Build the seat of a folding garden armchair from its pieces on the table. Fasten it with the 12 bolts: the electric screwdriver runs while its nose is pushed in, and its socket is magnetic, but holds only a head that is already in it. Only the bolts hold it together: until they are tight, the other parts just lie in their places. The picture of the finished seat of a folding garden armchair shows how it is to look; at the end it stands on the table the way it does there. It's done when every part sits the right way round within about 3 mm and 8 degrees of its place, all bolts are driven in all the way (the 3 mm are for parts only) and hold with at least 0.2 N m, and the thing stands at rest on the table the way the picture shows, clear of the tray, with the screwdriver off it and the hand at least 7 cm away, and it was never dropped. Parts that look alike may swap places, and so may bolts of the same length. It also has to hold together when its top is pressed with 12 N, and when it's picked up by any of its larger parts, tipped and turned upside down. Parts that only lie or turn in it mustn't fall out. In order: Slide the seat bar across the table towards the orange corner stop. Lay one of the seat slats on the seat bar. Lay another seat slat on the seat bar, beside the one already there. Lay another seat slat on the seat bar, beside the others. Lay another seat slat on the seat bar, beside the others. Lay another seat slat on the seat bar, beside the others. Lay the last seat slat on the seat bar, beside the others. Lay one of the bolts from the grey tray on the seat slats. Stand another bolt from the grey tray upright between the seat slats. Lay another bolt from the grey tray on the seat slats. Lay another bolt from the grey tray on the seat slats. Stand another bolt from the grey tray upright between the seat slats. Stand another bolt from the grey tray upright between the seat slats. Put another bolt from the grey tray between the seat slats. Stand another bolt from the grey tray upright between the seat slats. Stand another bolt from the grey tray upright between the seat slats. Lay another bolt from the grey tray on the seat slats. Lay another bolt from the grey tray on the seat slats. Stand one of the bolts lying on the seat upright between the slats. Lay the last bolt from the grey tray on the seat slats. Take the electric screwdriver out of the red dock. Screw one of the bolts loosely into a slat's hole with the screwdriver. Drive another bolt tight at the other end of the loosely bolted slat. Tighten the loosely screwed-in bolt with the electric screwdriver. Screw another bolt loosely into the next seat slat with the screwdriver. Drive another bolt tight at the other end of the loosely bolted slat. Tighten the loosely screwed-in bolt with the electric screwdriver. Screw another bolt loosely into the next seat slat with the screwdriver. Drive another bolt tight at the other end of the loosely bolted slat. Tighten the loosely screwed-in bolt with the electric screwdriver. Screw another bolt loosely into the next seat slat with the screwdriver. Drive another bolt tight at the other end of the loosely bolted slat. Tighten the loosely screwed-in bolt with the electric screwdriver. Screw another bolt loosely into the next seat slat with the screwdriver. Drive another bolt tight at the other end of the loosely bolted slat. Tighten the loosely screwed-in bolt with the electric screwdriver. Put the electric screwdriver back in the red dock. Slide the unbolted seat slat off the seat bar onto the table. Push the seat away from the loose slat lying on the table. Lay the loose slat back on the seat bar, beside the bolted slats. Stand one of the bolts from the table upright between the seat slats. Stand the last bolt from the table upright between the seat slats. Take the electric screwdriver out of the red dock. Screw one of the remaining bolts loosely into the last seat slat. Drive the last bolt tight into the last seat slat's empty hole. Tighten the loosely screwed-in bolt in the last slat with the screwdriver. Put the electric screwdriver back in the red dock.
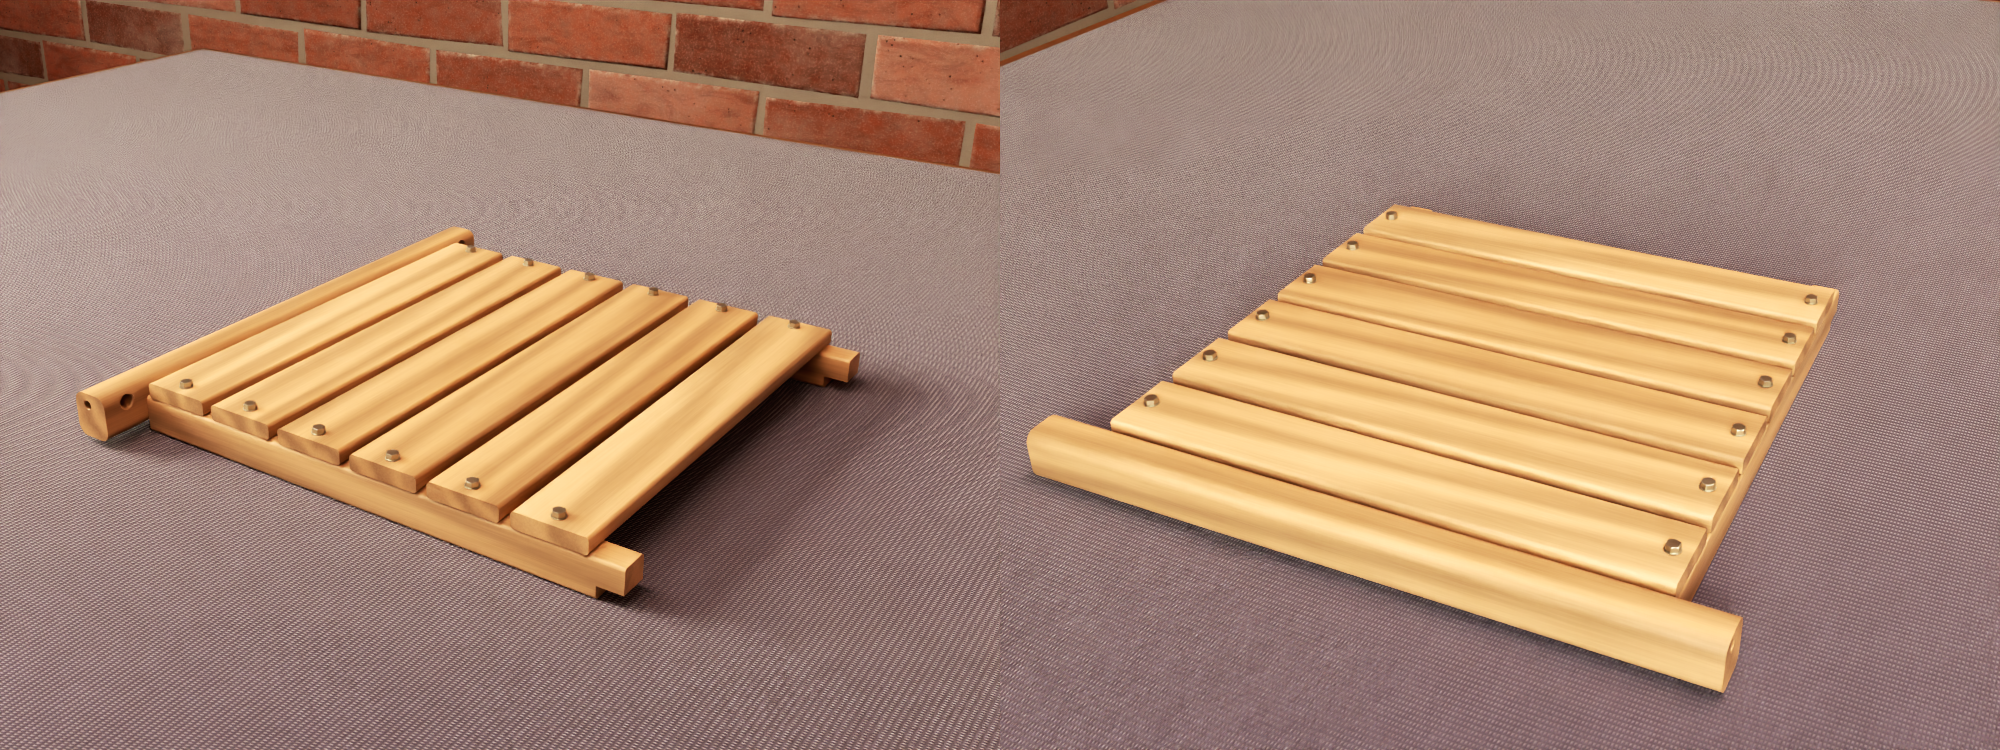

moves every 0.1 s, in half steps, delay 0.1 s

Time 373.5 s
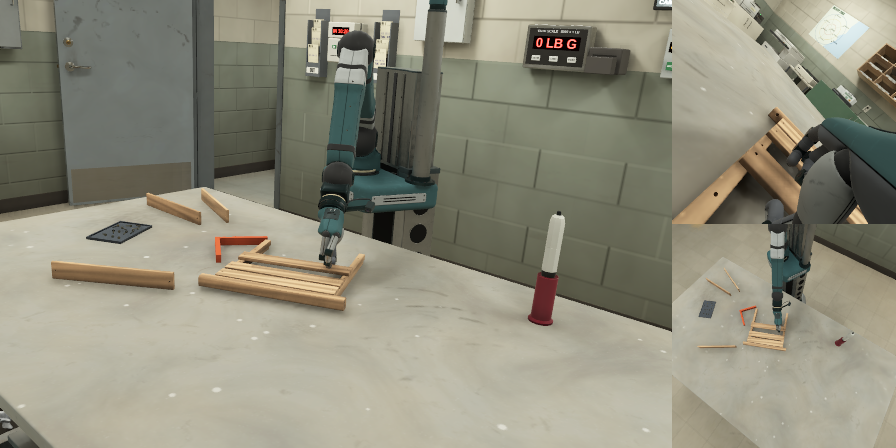C517 R511619554496597475487475404028t516518606i516576607m506544574e520503645

R510500474
R498498476
R494498476
R494500482
